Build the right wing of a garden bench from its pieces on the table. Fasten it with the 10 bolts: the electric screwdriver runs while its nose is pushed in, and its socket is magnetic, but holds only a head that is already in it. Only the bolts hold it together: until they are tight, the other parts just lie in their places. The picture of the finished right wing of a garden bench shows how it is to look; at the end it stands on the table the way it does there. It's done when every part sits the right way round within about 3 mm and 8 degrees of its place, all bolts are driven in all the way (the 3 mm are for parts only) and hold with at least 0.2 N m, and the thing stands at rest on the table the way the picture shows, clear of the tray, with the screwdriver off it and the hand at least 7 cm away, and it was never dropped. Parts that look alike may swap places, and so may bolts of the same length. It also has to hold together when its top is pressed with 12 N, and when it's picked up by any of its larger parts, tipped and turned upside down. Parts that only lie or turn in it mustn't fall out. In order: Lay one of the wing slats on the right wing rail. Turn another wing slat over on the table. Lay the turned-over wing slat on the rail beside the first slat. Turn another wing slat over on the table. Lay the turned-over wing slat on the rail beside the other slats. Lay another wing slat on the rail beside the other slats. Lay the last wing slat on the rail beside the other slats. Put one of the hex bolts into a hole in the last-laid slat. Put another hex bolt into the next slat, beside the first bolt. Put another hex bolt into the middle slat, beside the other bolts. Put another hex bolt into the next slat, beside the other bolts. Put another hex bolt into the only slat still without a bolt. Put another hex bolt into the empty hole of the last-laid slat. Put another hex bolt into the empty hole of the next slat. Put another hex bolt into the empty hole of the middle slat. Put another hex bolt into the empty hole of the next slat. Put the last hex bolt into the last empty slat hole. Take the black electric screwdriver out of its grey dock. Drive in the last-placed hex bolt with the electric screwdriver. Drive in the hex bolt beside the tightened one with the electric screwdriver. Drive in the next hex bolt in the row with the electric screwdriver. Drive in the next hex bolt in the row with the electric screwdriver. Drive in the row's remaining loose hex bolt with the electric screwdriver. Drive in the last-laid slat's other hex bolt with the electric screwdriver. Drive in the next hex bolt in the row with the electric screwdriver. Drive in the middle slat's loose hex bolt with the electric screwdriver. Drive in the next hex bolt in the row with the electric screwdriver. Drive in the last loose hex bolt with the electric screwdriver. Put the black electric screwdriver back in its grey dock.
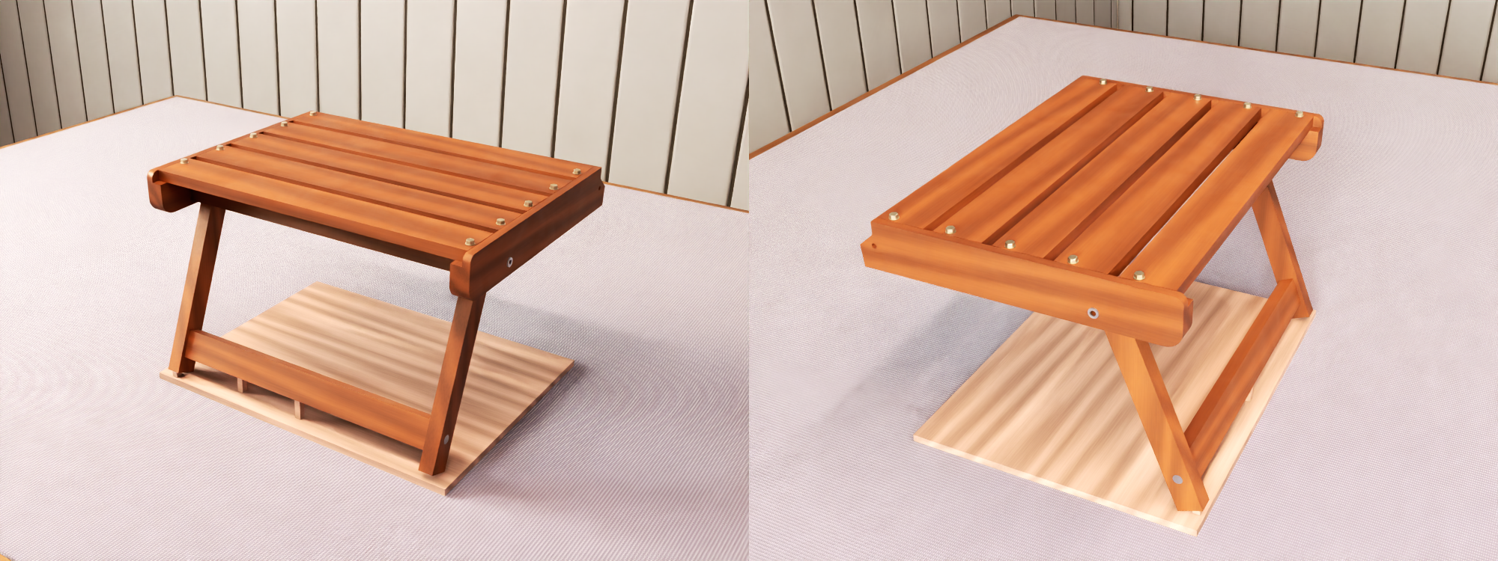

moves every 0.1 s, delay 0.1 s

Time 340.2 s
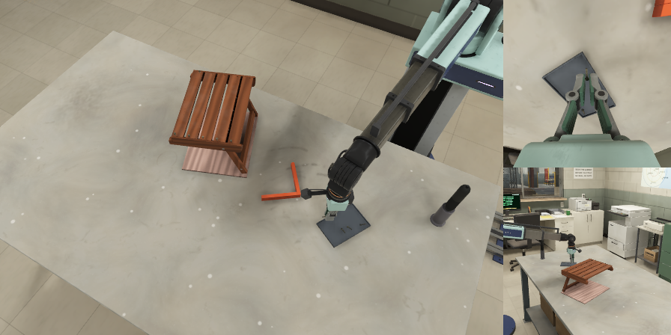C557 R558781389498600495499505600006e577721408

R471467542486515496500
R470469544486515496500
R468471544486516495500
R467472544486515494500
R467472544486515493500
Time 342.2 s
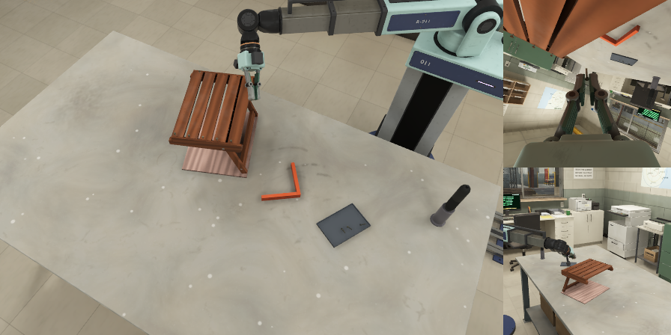C557 R497733471509558419586536535006e520698515

R457495546489508485500
R457497546489508484500
R457500546489507484500
R457504547488506484500
R459508545489506484500
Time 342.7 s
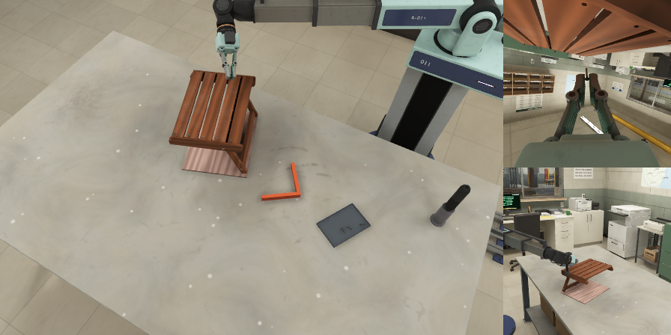C557 R478731492511540409596518519006e499705538

R461510541490505485500
R468512534492504488500
R475515526494503491500
R484515516496502494500
R492514507
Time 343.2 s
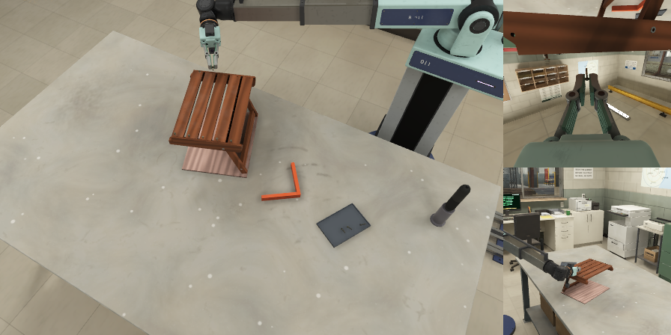C557 R463736508511525404599501512006e482717557

R498509502
R500504500
R500501500500500500500
hold
hold
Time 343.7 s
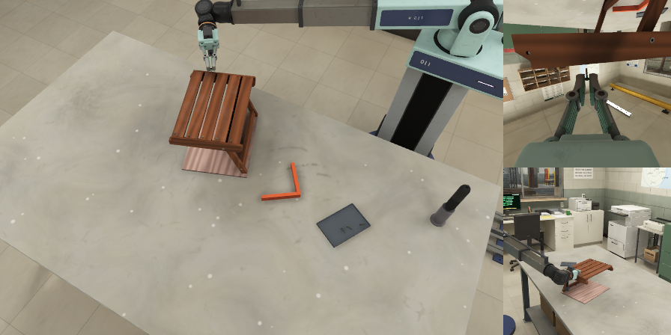C557 R462739509511524404599499512006e480722559

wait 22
R501501500
R501503500
R502505500
R501505500
R501504500
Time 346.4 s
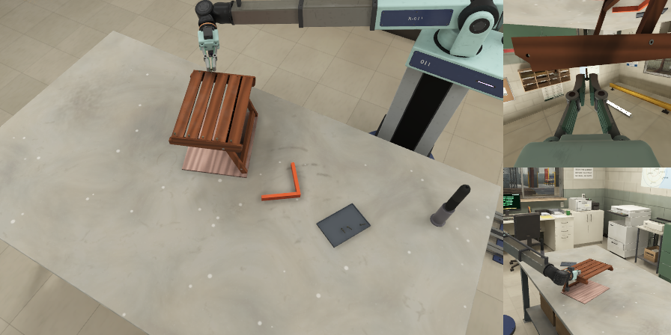C557 R462740509511524404599499512006e480723559

hold
R501502500
hold
R500502500
R500503500
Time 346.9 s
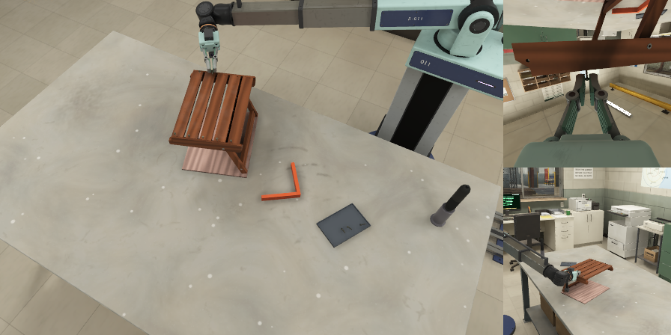C557 R462741509511524403599499511006e481724559

R500504500
R500503500
R500503500
hold
hold
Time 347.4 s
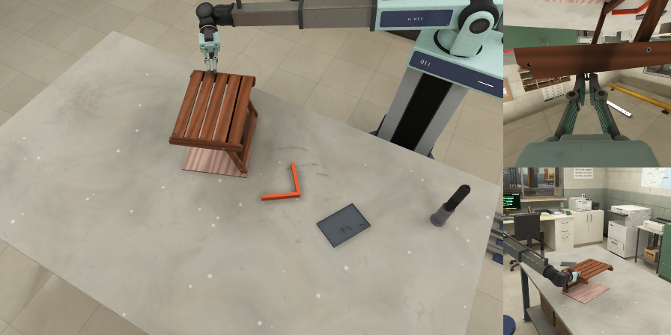C557 R462743510511524404599499512006e481725559

hold
hold
hold
hold
hold
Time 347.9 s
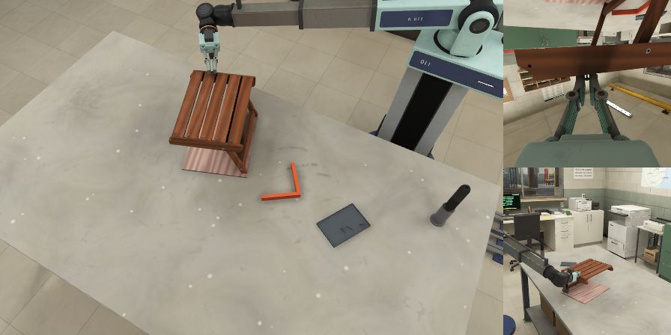C557 R462743510511524404599499512006e481725559

hold
hold
R500500499500500500506
hold
hold
R500500500
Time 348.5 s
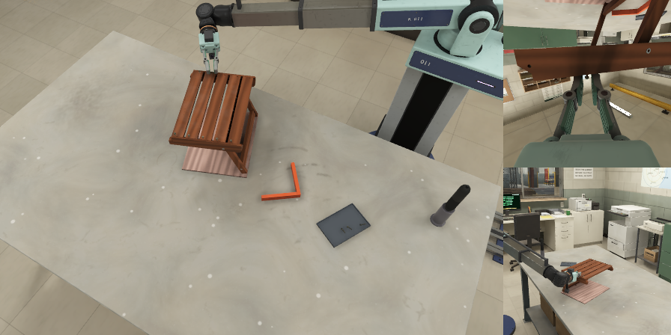C557 R462743509511524404599499512012e481725559

hold
hold
hold
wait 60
R501496500
R501488500
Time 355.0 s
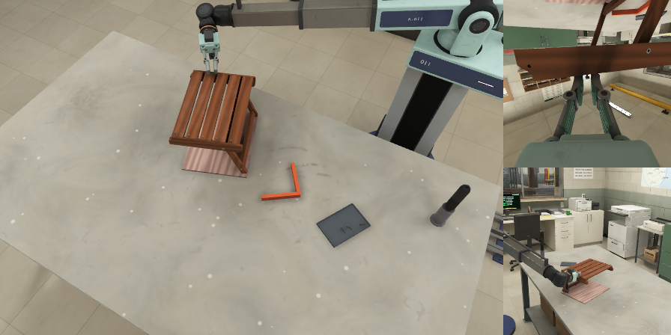C557 R462743509511524404599499512012e481725559

R506481494501498505500
R515477484503496513500
R524478473505493521500
R531481466506491526500
R533487463506490529500
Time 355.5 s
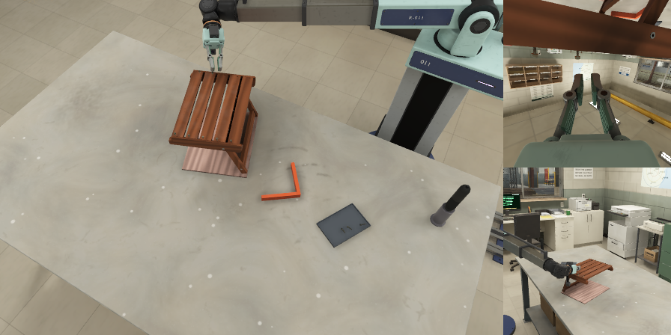C557 R468734503512530405597515517012e485716554

R534490461507488530500
R535494461507487530500
R535497461507485530500
R535500461507484530500
R535503460507483529500
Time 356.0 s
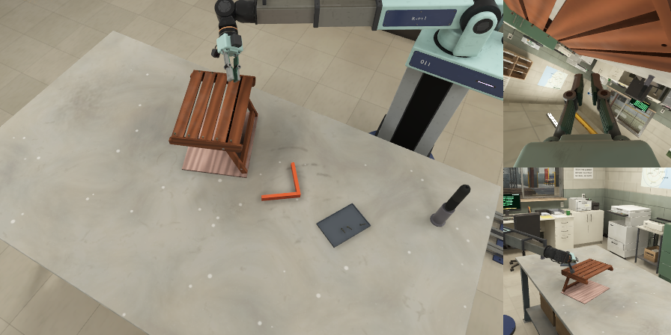C557 R484731485512545412575554538012e501704535

R535505459507483529500
R534507459507482528500
R533509459507481528500
R532512460508480527500
R533514460508479526500
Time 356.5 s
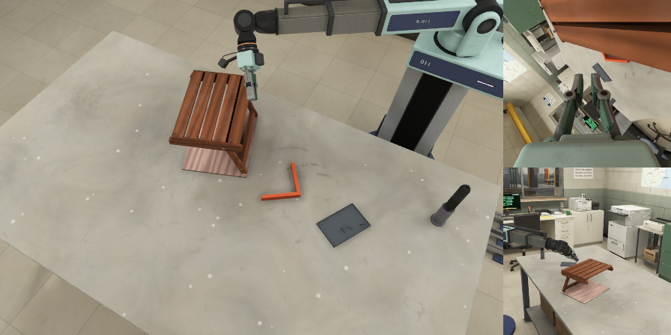C557 R499734467511560421532573560012e517699515

R532516461508478525500
R532518462508477524500
R532519462508476524500
R532520462508475523500
R531520462508475522500
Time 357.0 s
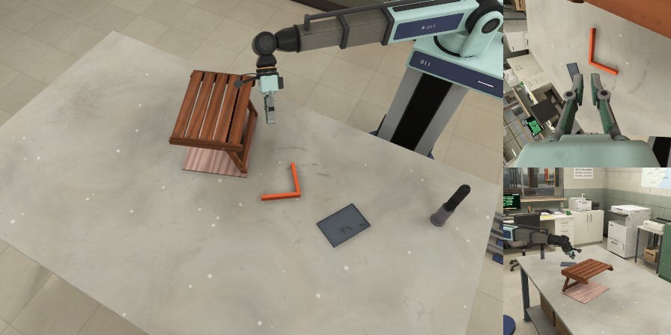C557 R514742449510574433479567571012e531699494

R529521463508475521500
R529522462508474520500
R529522462508473519500
R529522461509472518500
R529522461509472517500
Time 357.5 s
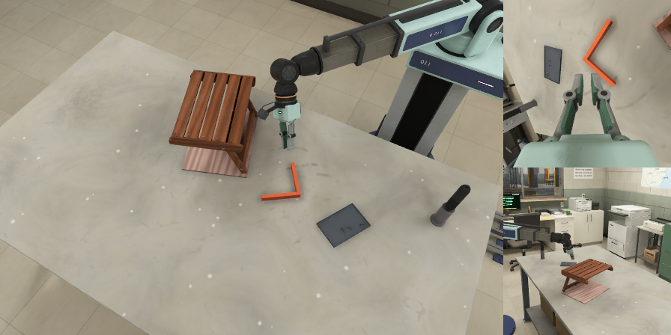C557 R527752431509584447433544560012e545702473

R529523461509472516500
R530523462509471515500
R531522464509470515500
R531521464509470514500
R531521464509469512500
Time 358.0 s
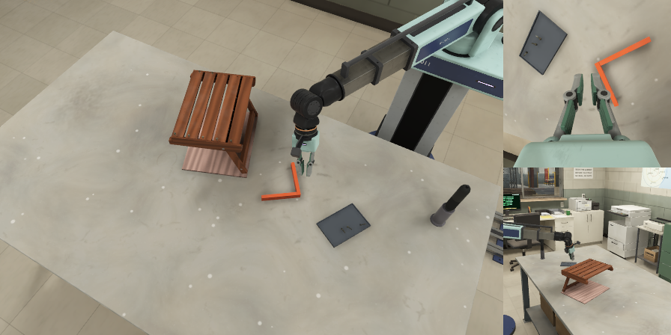C557 R541762414506593464405517527012e557706450

R530521463510469511500
R531521463510469510500
R532521462510469509500
R533522462510468507500
R531522463510469506500
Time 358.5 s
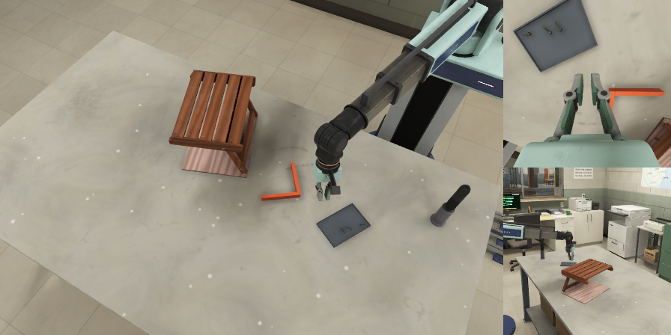C557 R556772397504598481402500480012e570712427

R530522465510470505500
R526523470509473504500
R522525475507478502500
R515523483505485501500
R508519491503491500500
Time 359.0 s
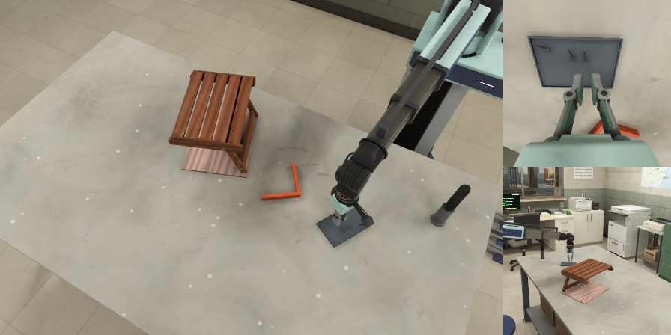C557 R568783383502600496419499441012e582721406

R503514497
hold
hold
hold
hold
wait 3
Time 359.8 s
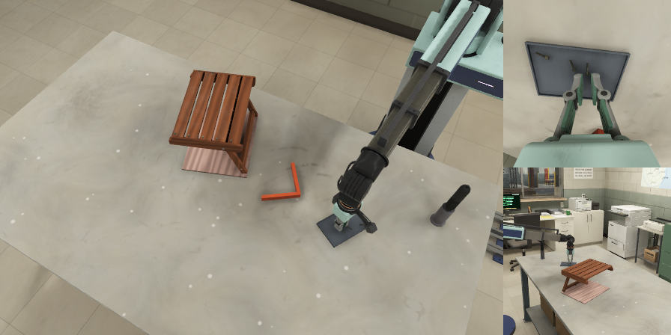C557 R569787382502600498422500437012e583725402

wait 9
R500501499
R499503499
R499506499
R499507500
R500507500
R500504500
hold
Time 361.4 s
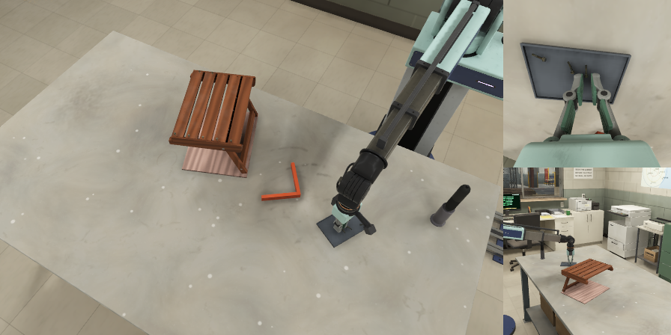C557 R569790381502600498422500437012e583727402

R500500500499500500497
R500500500499500500507
hold
hold
R500500500501499500490
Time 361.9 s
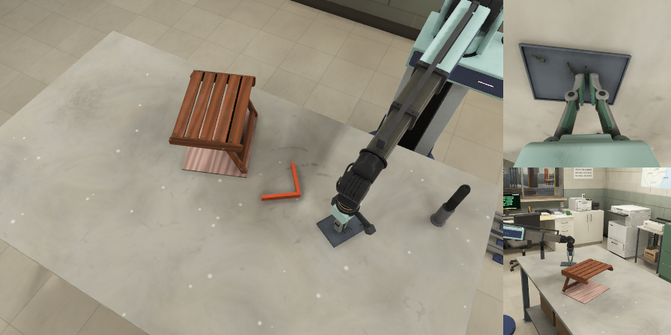C557 R569790381502600497422500437010e583728402

hold
R500500500500500500500
hold
hold
hold
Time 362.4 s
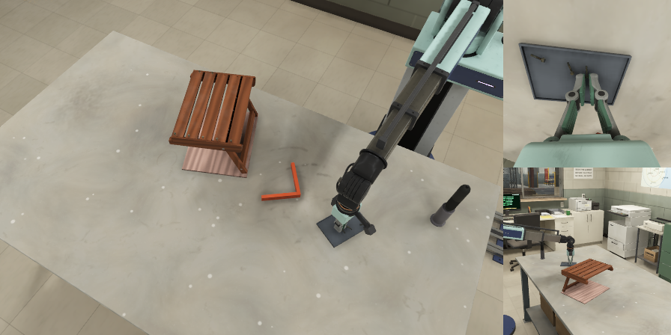C557 R569790381502600497423500437006e583728402

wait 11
R500494501
R499486502500501500500
R494476510498508499500
R486470519494516498500
R479468529491524496500
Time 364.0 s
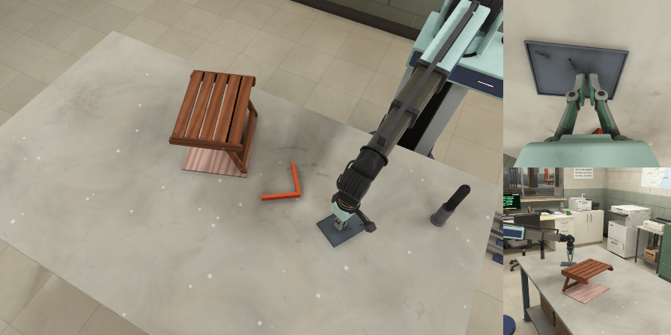C557 R568786383502600496421500439006e582724404

R475470535490529495500
R474472537490532494500
R473475538490533493500
R472477539490533491500
R471478540490532490500
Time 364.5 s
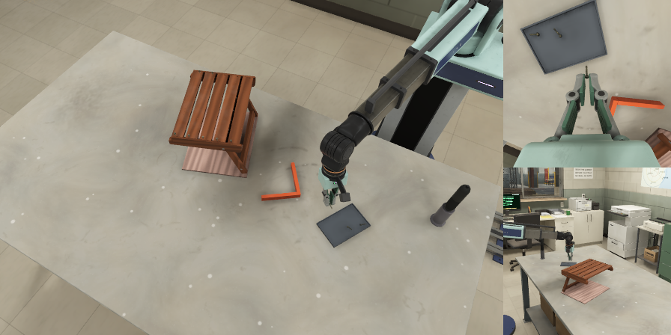C557 R558772397505598480402501479006e573713425

R471479541490532489500
R471479541490532488500
R471478541490531486500
R472477540491530485500
R473477540491530484500
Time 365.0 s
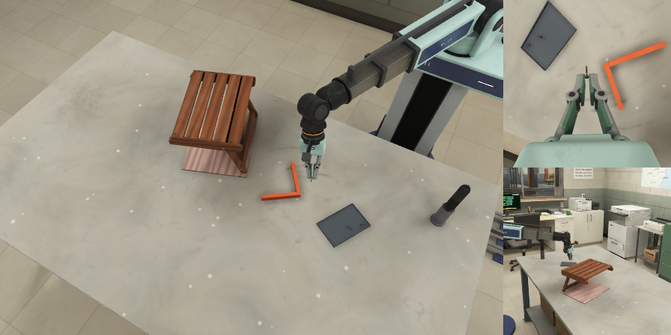C557 R544762416508592462406520527006e561707451

R473477539491530483500
R472477538491529482500
R471477539492528481500
R471478539492527480500
R471480539492526478500
